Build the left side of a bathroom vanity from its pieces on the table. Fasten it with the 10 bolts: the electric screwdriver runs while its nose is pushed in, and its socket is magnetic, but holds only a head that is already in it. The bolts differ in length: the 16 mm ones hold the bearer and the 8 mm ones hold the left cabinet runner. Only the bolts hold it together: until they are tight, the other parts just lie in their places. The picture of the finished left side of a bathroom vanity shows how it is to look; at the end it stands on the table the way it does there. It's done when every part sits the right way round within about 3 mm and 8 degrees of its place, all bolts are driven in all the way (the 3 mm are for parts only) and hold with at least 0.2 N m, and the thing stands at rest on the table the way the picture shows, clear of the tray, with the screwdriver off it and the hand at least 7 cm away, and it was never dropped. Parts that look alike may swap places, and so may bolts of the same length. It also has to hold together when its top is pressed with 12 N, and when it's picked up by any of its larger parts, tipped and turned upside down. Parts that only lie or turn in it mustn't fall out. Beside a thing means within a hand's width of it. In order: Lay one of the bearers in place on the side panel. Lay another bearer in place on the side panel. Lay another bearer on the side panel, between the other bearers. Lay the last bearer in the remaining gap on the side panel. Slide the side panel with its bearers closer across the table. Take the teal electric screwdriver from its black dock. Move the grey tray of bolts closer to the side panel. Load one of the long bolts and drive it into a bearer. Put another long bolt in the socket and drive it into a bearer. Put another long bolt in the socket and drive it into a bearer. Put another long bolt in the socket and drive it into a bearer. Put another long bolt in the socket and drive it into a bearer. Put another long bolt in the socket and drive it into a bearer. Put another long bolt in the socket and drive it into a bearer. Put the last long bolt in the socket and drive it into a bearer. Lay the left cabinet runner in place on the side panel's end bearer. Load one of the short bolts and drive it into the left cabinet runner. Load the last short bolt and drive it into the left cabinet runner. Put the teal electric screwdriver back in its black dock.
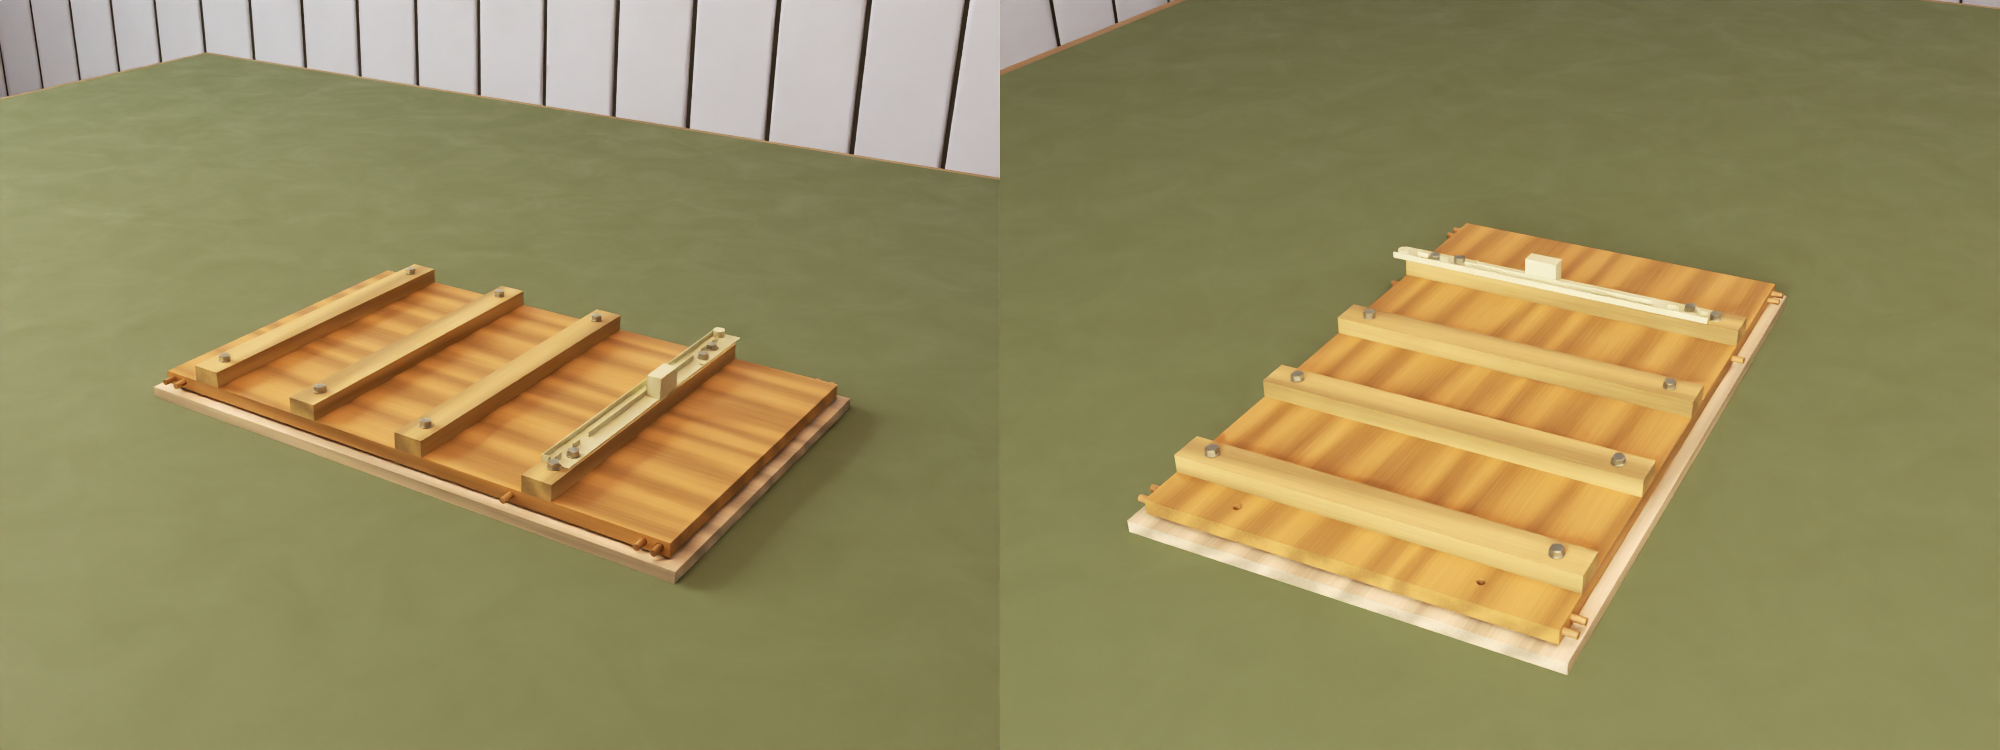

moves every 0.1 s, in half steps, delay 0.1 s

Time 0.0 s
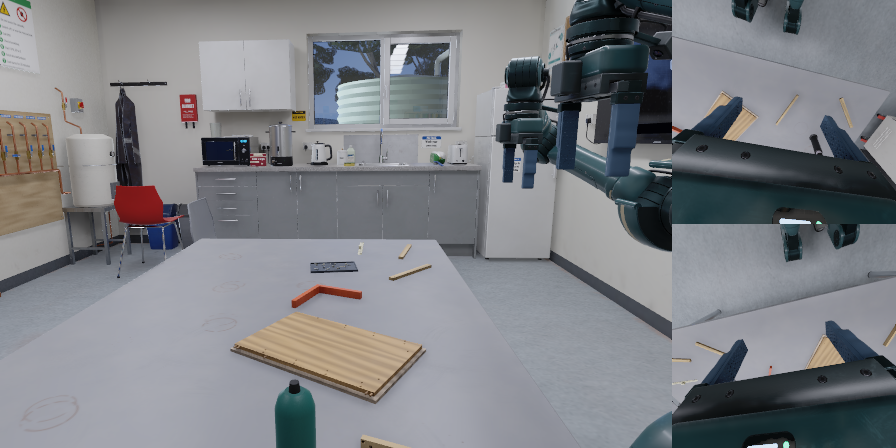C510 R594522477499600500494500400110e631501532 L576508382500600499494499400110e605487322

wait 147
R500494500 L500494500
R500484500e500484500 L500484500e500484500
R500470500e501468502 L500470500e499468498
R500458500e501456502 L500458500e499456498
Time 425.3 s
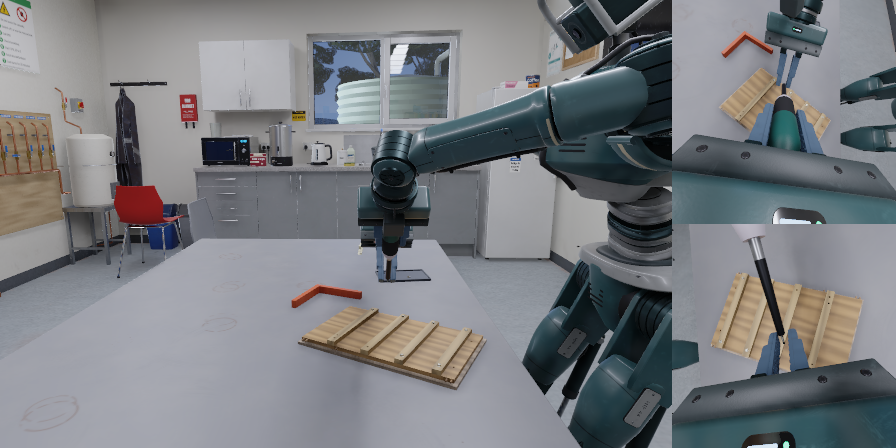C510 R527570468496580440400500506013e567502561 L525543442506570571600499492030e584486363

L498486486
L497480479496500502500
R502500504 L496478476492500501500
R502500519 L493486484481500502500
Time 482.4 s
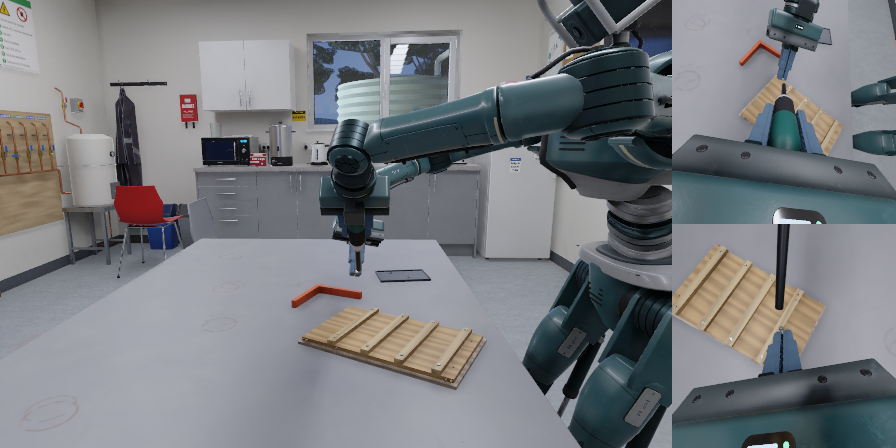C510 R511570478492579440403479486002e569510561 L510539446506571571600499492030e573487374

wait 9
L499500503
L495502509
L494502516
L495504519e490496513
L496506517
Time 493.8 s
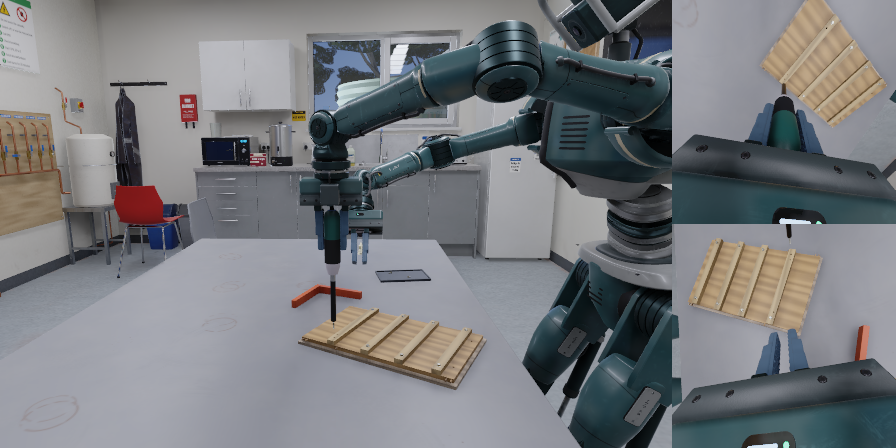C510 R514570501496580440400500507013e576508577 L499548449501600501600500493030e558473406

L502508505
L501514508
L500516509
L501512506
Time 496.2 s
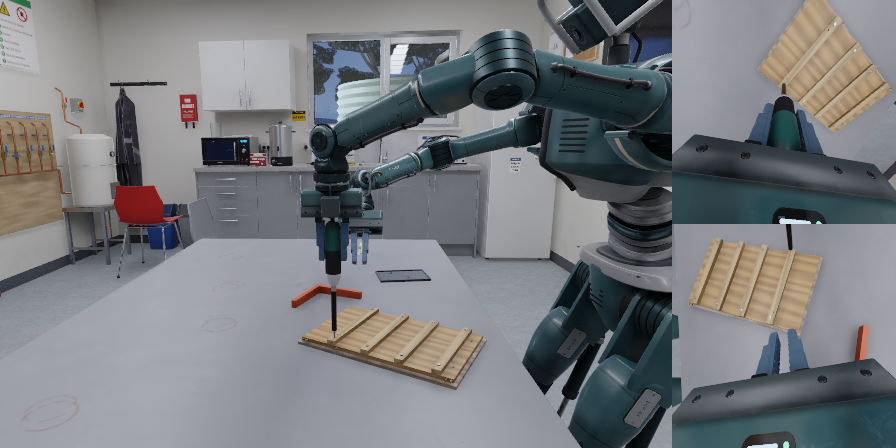C510 R514570501496580440400500507013e576508577 L499553450501600501600500493030e558475408

L502500499
hold
L499502498
hold
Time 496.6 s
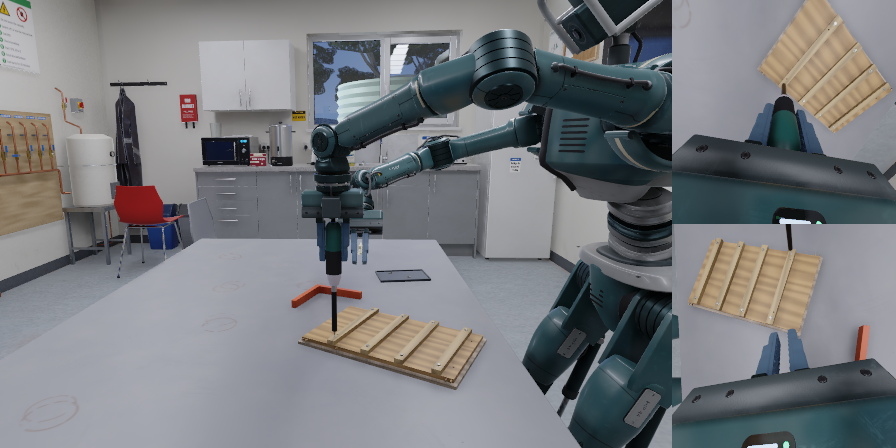C510 R514570501496580440400500507013e576508577 L499554450500600501600500493030e558475408

hold
hold
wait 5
L500502500
L500506500
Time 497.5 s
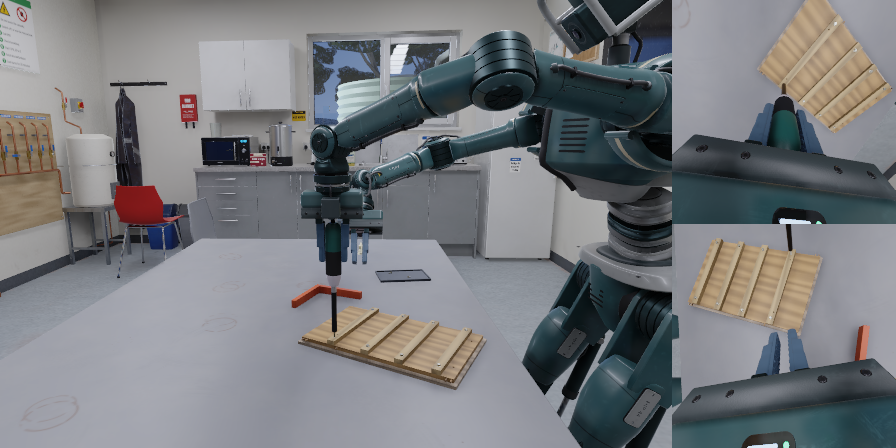C510 R514570501496580440400500507013e576508577 L499554450501600501600500493030e558475408

L500506500
L500502500
L500500500
L499500498
L498500501
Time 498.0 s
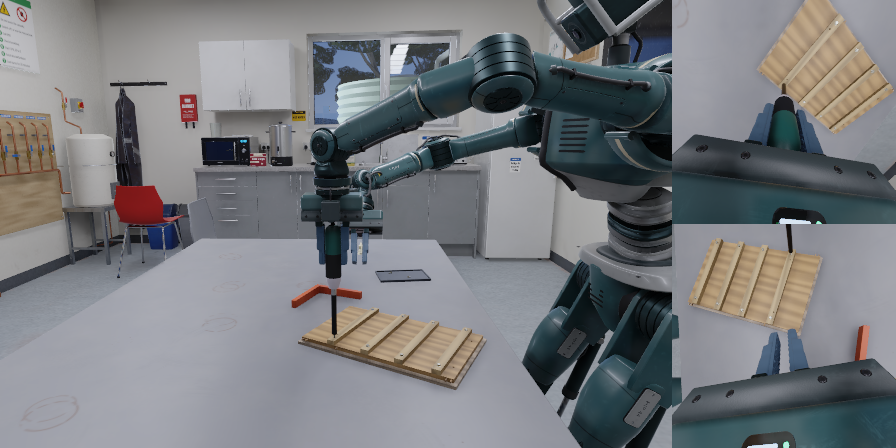C510 R514570501496580440400500507013e576508577 L499555450501600501600500493030e558476409

L499502503
hold
L503504501
L504506498
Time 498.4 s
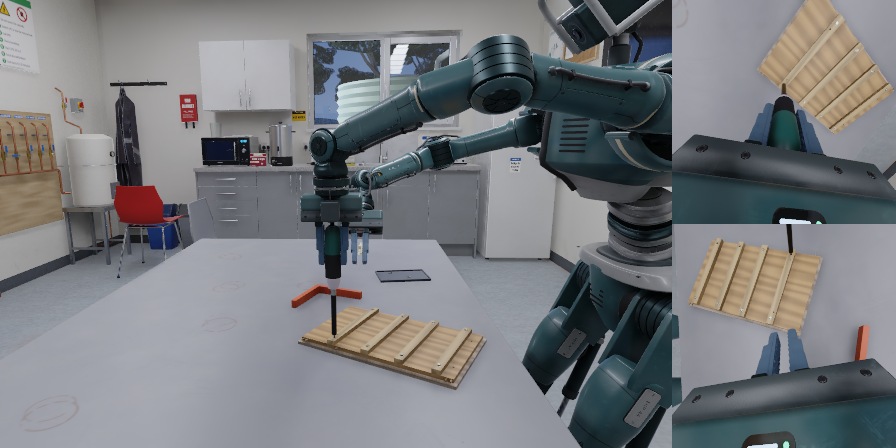C510 R514570501496580440400500507013e576508577 L499555451501600501600499493030e558476409

L501508497
L499510498
L498514501
hold
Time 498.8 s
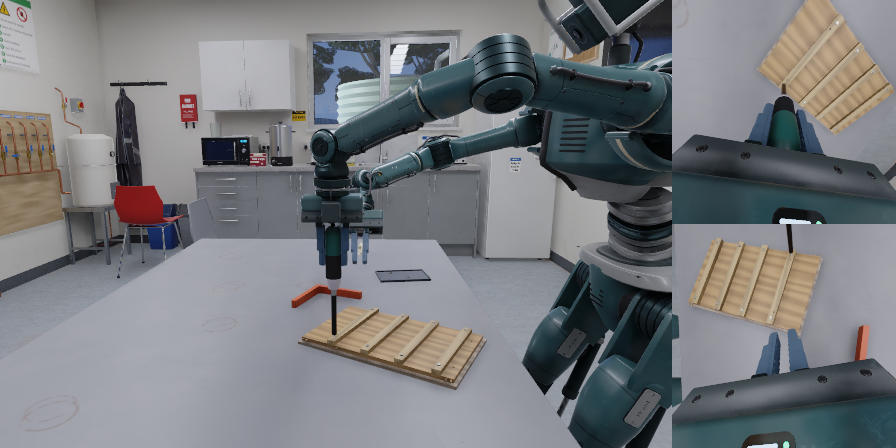C510 R514570501496580440400500507013e576508577 L499556450501600501600500493030e557477409

L501514502
hold
L500512500
hold
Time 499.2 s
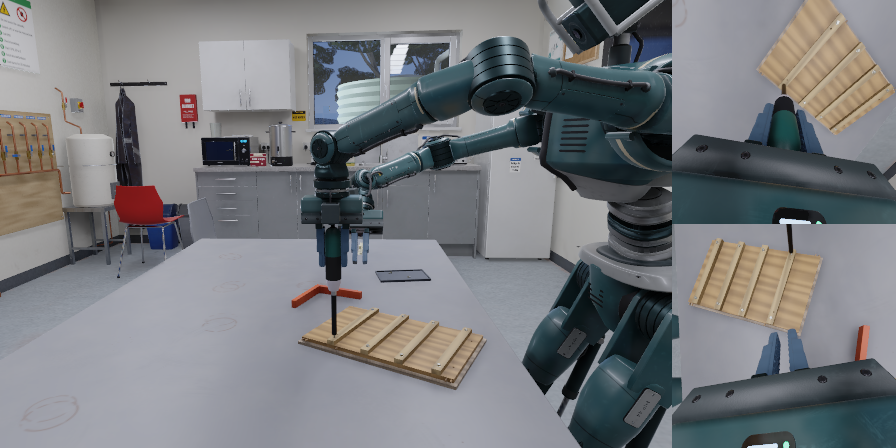C510 R514570501496580440400500507013e576508577 L499557451501600501600499493030e557477409

L500512500
hold
hold
L500512500
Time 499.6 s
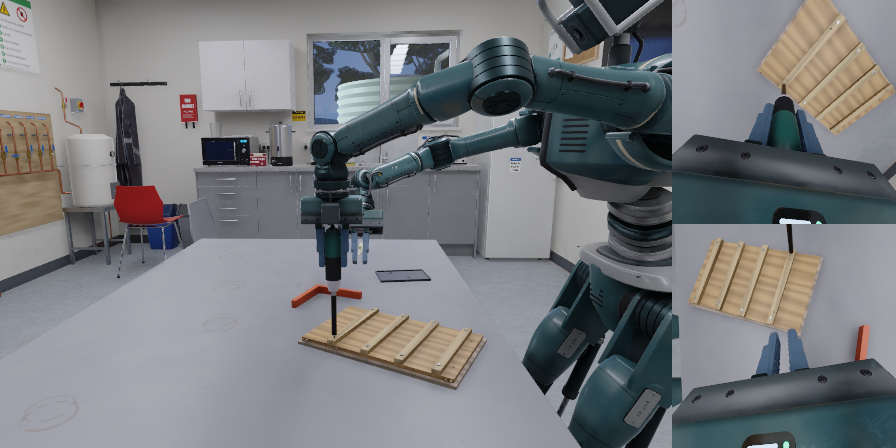C510 R514570501496580440400500507013e576508577 L499557450501600501600499493030e557477409

hold
L503512501
hold
L500512500
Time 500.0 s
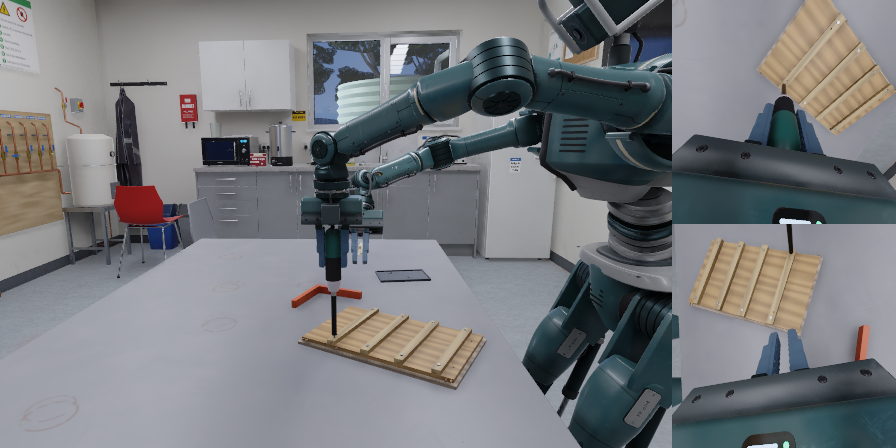C510 R514570501496580440400500507013e576508577 L499557451500600500600500493030e557477409

hold
hold
hold
L502512499
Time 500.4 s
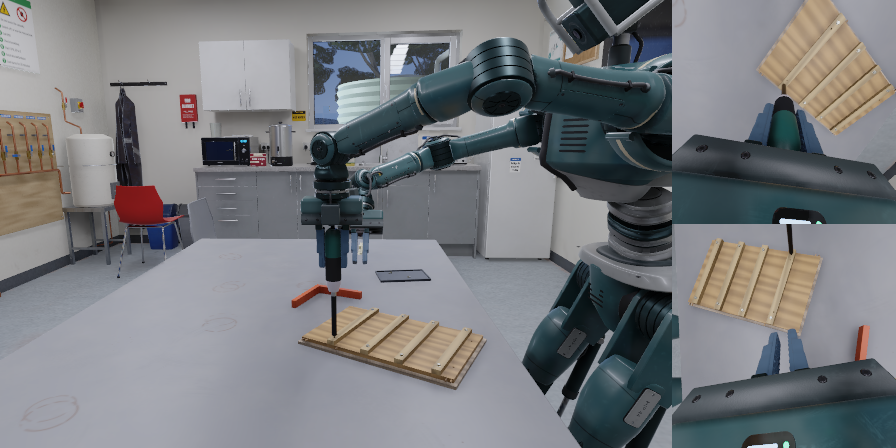C510 R514570501496580440400500507013e576508577 L499557451501600501600499493030e557477409

hold
hold
L500512500500500500500
hold
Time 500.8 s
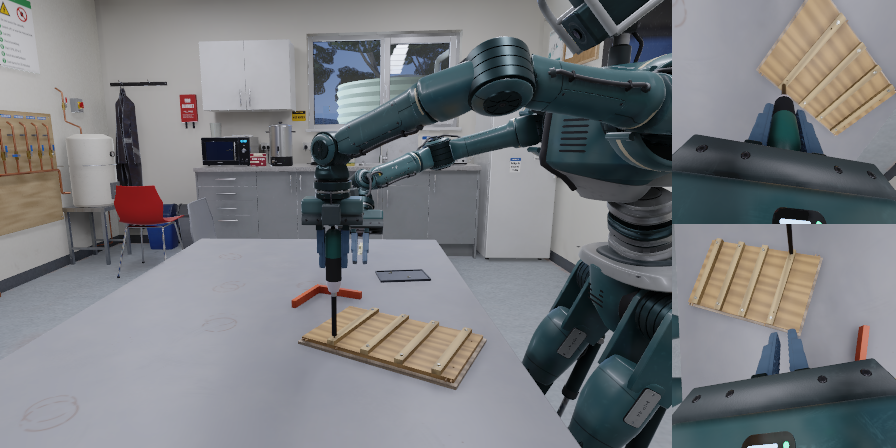C510 R514570501496580440400500507013e576508577 L499557450500600501600500493030e557477409

hold
L500512500
hold
L500514500
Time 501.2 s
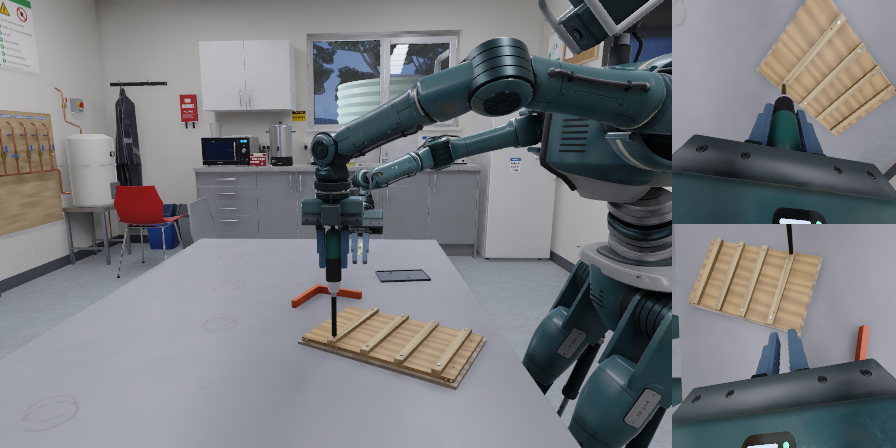C510 R514570501496580440400500507013e576508577 L499557451500600500600500493030e557477409

hold
hold
hold
hold
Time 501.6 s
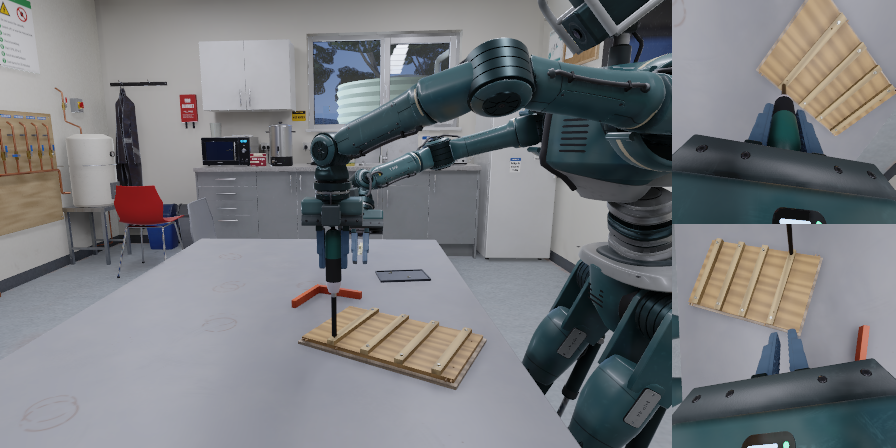C510 R514570501496580440400500507013e576508577 L499557451500600500600500493030e557477409

hold
hold
L500512500
hold
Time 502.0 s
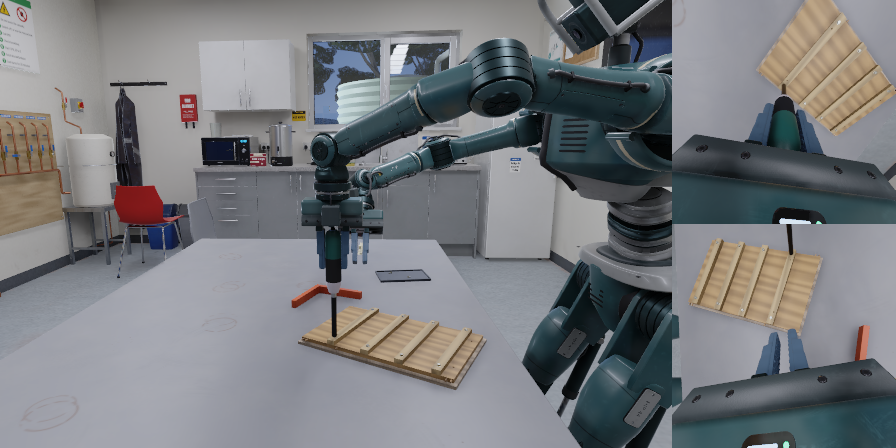C510 R514570501496580440400500507013e576508577 L499558451500600500600500493030e557478409

hold
L499512498
hold
L499514498
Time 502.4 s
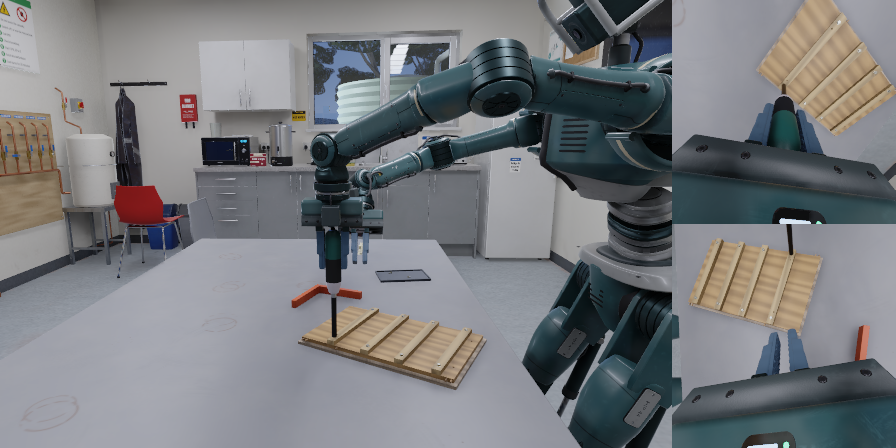C510 R514570501496580440400500507013e576508577 L499558451501600500600500493030e557478409

L500514500
hold
hold
hold
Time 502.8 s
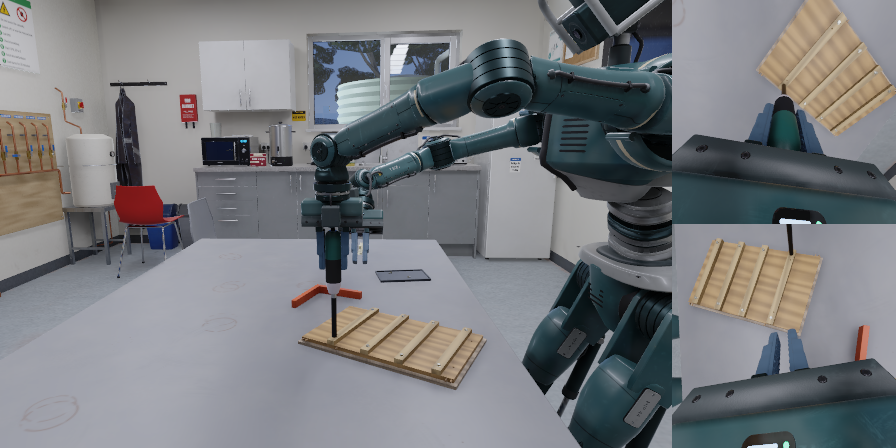C510 R514569501496580440400500507013e576508577 L499558451500600500600500493030e557478410

hold
hold
hold
hold
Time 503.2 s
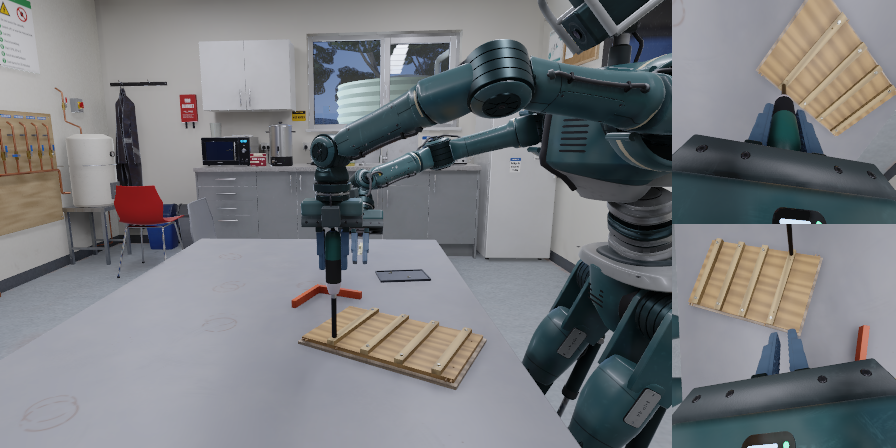C510 R514570501496580440400500507013e576508577 L499558451500600500600500493030e557478410

hold
hold
hold
hold
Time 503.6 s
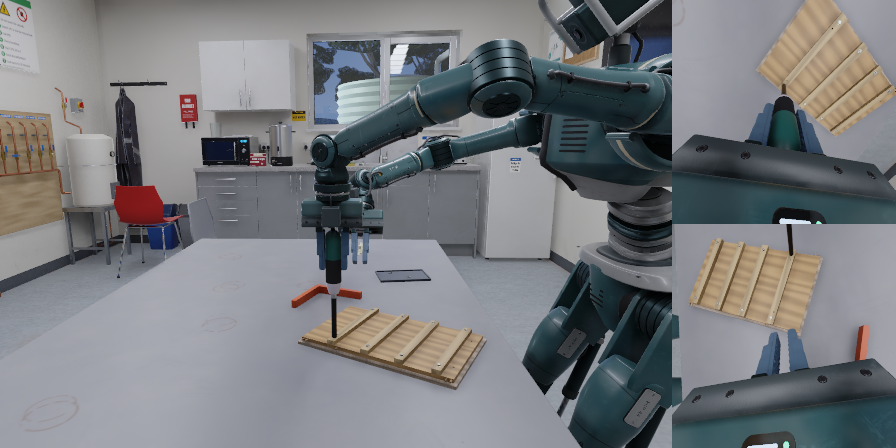C510 R514570501496580440400500507013e576508577 L499558451500600500600500493030e557478410

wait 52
L500508500
L500504500
L500500500500500500500
L500498500
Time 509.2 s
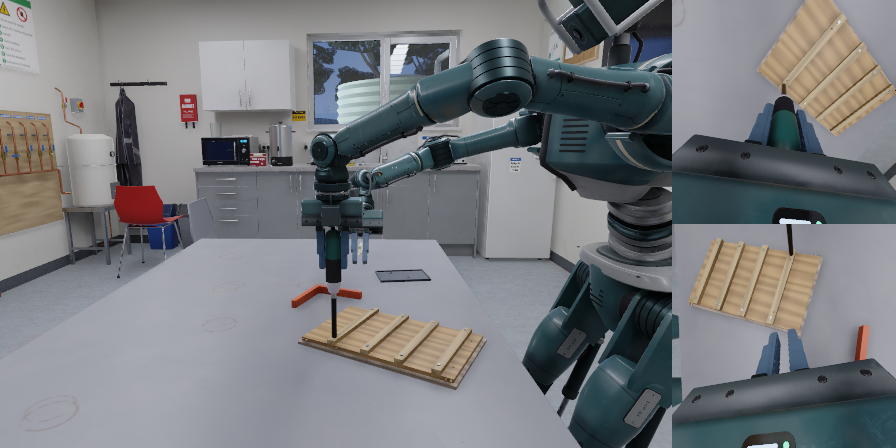C510 R514570501496580440400500507013e576508577 L499557451500600500600500493030e557477409

L499498492506500499500
L498498475519500498500
R501500506500500500540 L496500460530500498500
R504500518504500500540 L496502456534500498500
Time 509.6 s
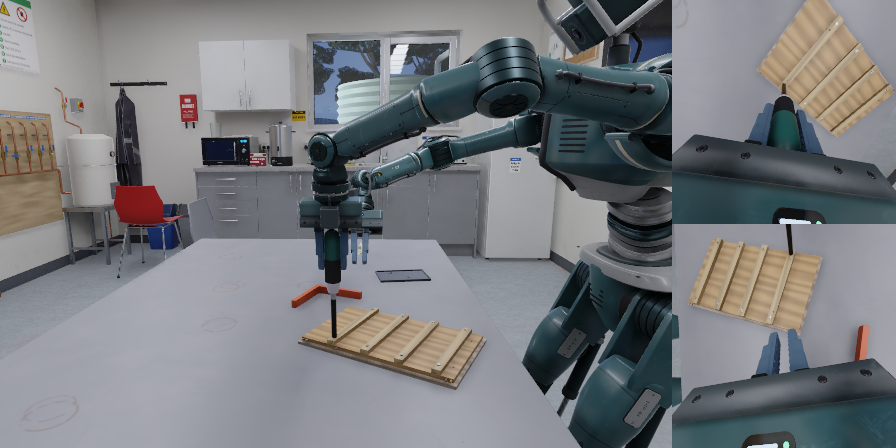C510 R514570502496580440400500507018e576508577 L498557446502599514600499493030e559479401

R508502542509500500540 L497504458534500498500
R515500568513500499540 L496504456534500498500
R521500587516500497534e525470542 L495504459532500499500
R520498596521500497500 L498504466528498499500
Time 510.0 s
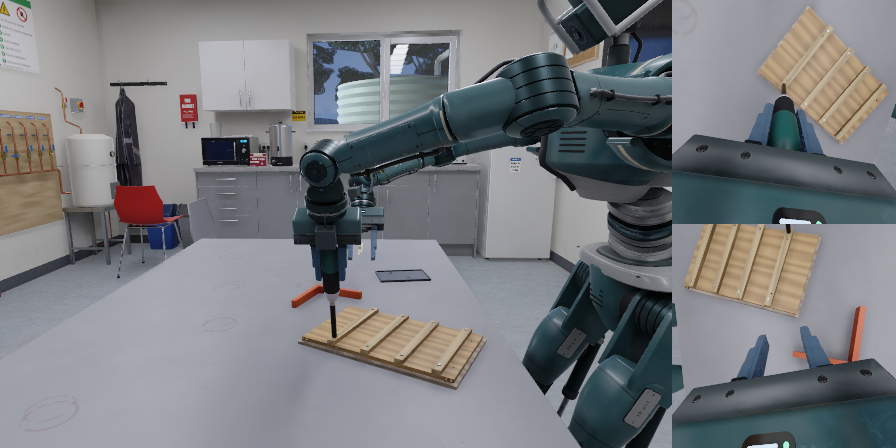C510 R517570515496585448400500507054e580504584 L498559437504592539600499492030e563487389

R522498600521500497500 L499502474524498500500
R523500606521502497500 L500506476523500498500
R523500606521502497500 L497500479517500499500
R524500603521500497500 L499492487500500500500
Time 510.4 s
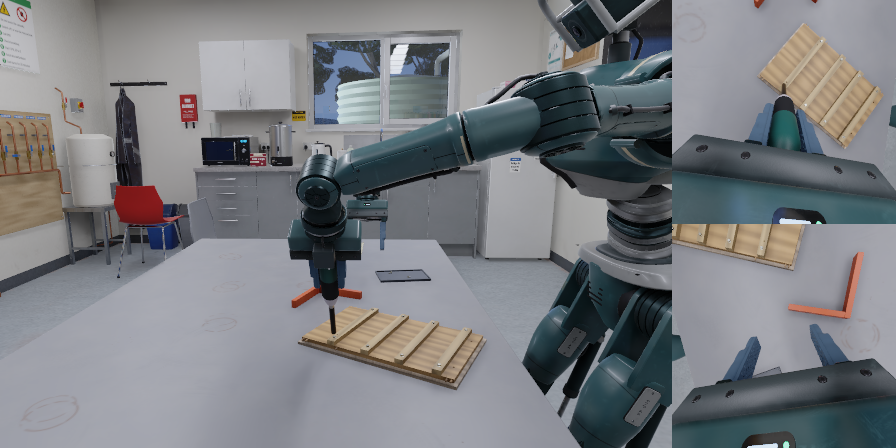C510 R522569538497592462400500508070e587499593 L497559432504584553600500493030e566492384

R525500601519500498500 L500482496483500501500
R525498601519500498500 L500472500470500502500
R524496599521502497500 L500464496461500502500
R527494597521502497500 L500458491458500503500
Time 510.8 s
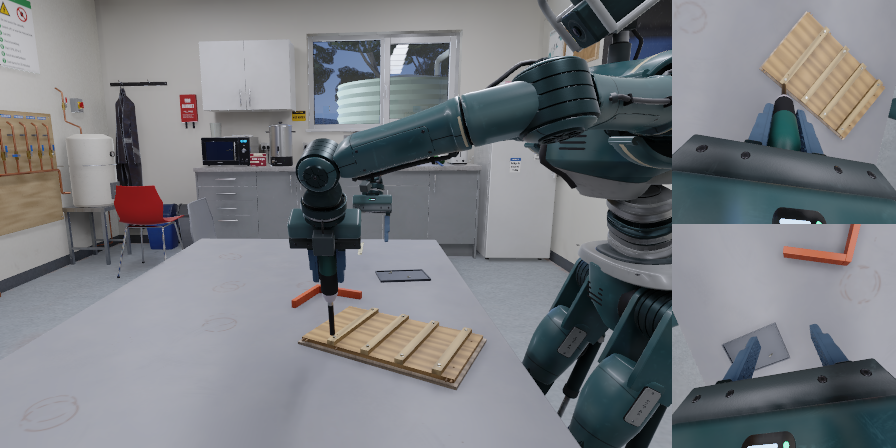C510 R527569560498597476400500509070e595496600 L497554430503593535600500493030e565484386

R529494596521500497500 L501456488458500503500
R528494599521500497500 L501458487460500502500
R524494599521502497500e530482519 L500462489464500503500
R520496596519502498500 L501472493474500501500e495466528
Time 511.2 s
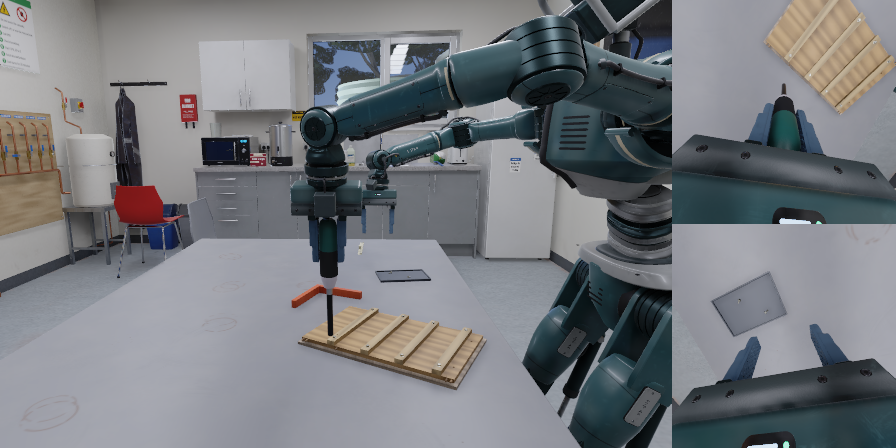C510 R533568581500600491400501510070e603492606 L497546428500600506600500493030e563474392

R517498582517500499500 L500484496485500500500
R513502560513500499500 L499492498
R509502535508500499500
R505500515
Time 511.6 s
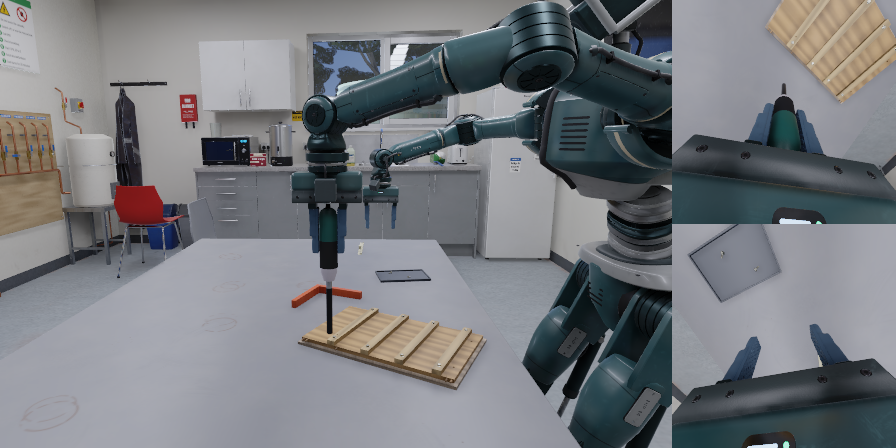C510 R536568595500600500400500510070e606491608 L497544427500600499600500493030e563471394

hold
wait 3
B501499500
B502495500
L500498500 B504489500
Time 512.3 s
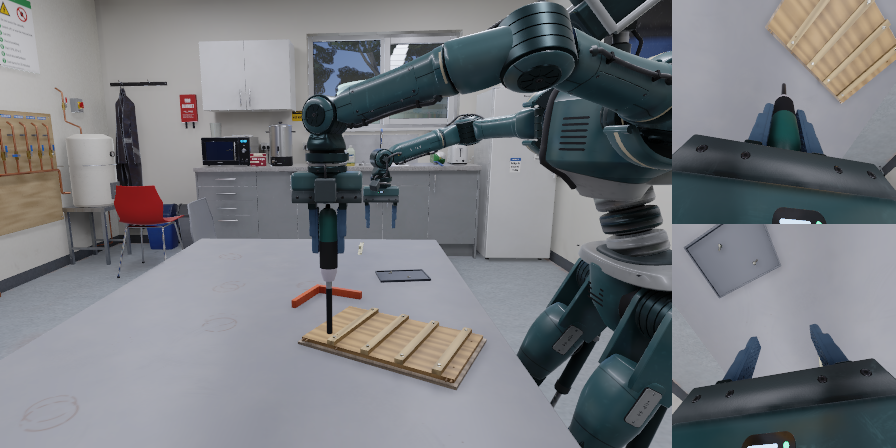C510 R536567595500600501400500510070e606491608 L497544427500600499600500493030e563471395

B507482500
B510477499
R499502503 B511473499
B513469499
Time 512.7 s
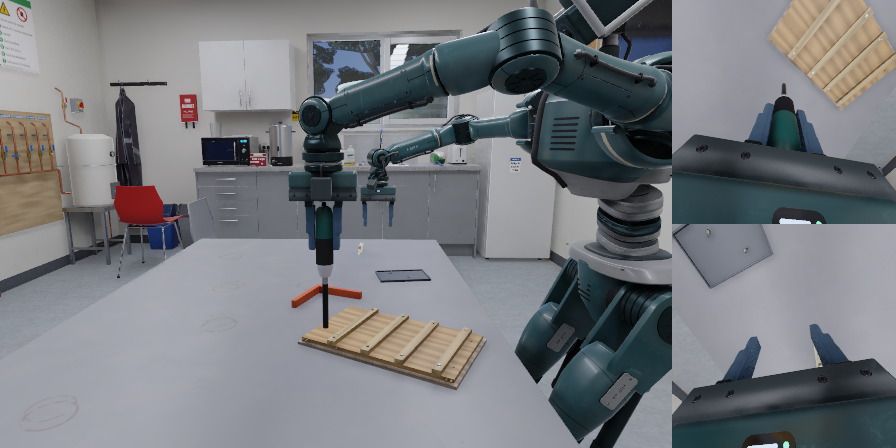C510 R533567604500600501400500510070e603491618 L494544436500600499600500493030e559471405

B514467500
B514465500
B514465499
B514465499
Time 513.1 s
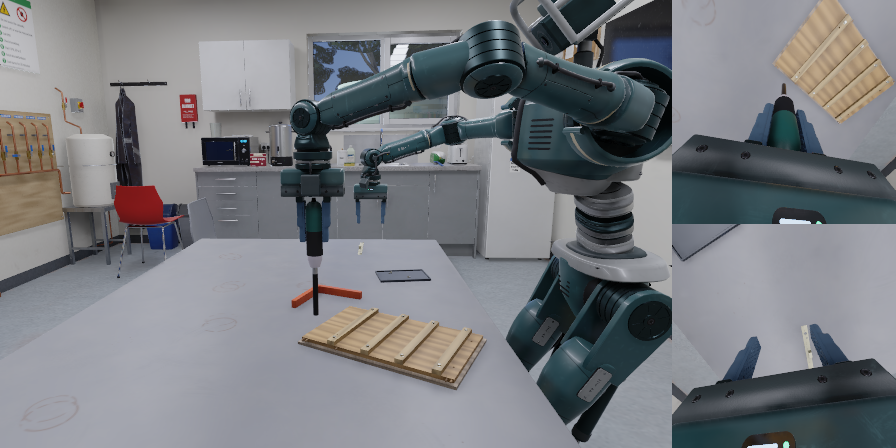C510 R528567619500600501401500510070e598491634 L489544451500600499600500493030e554471420

B514467499
B513470500
B511473500
B509477499
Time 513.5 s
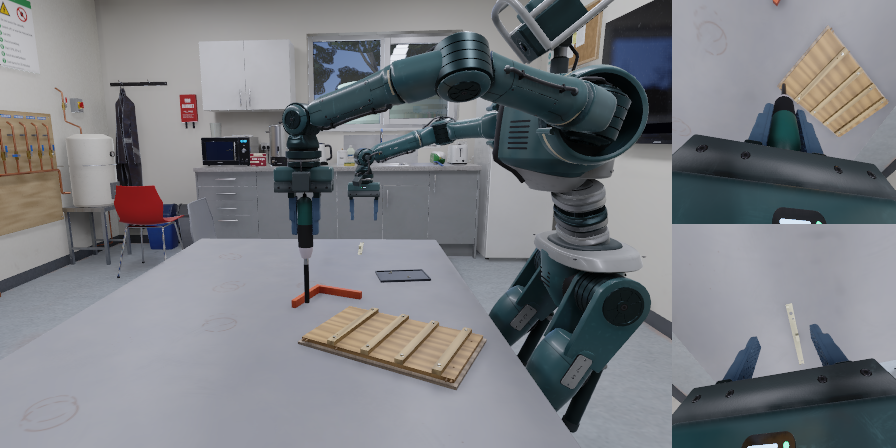C510 R523568634500600501401500510070e593491648 L484544466500600499600500493030e549471434

B507483499
B505489500
B503494500
hold
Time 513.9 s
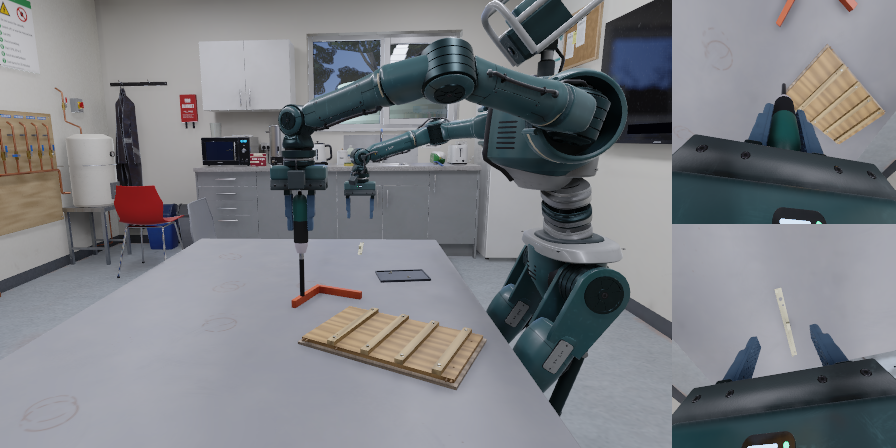C510 R521568641500600501401500510070e592491653 L482544473500600499600500493030e547471440

hold
hold
hold
hold
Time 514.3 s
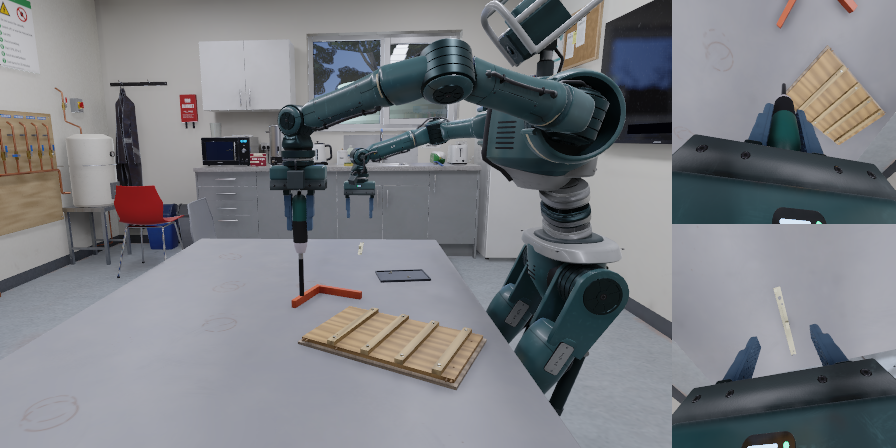C510 R521567641500600501401500510070e592491653 L481544473500600499600500493030e547471440

hold
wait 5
R498510496
R494522492500498500500
R492530491
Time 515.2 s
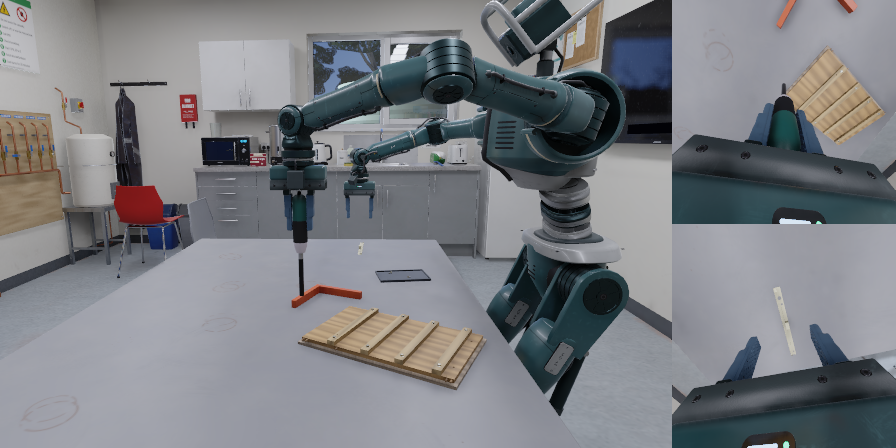C510 R521569641500600501401500510070e591492653 L481544473500600499600500493030e547471440

R490528491500498500500
R493518494500498500500
hold
hold
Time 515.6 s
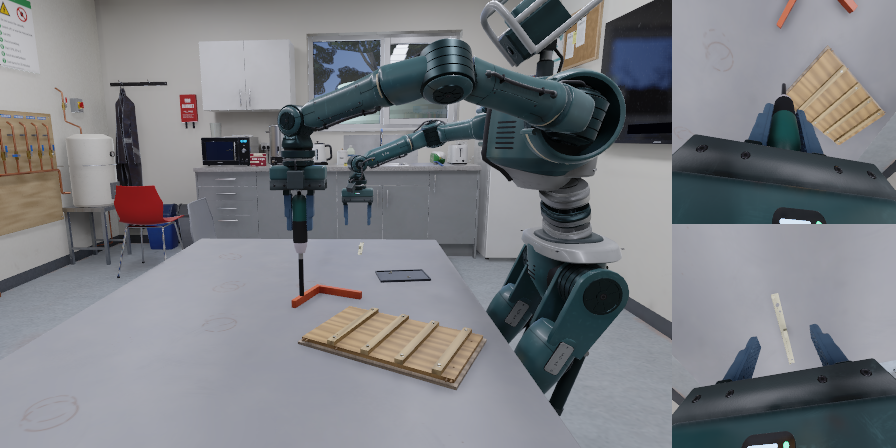C510 R519574639501600501400501509070e588494651 L481544473500600499600500493030e547471440

R500500500
hold
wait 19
R501504502500500500460
R502514510500500500460
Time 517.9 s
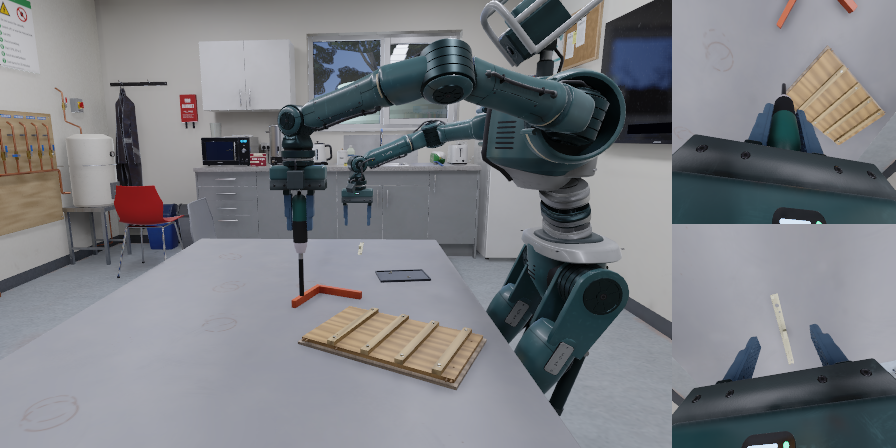C510 R519574639501600501400500509064e588494651 L481544473500600499600500493030e547471440

R504530518500500500460
R508552529500500500467
R512568536
R512570536
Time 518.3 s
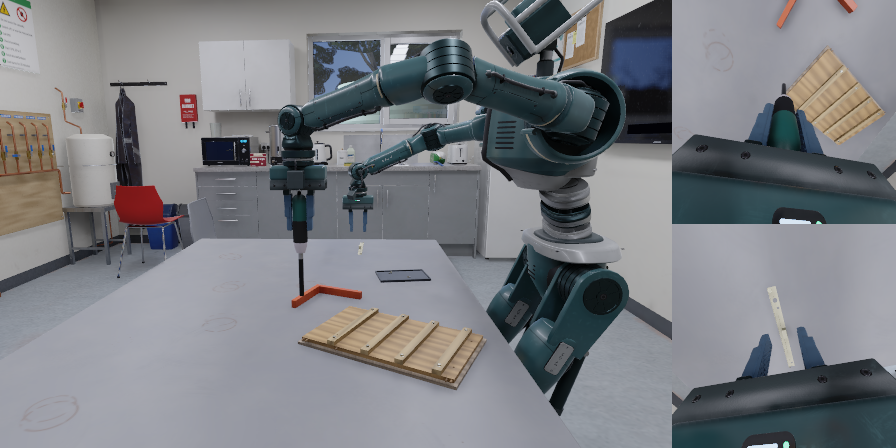C510 R520585645501600501400501509028e588498651 L481544473500600499600500493030e547471440

R508562529
R505548517501502502500
R502536505
R503522501
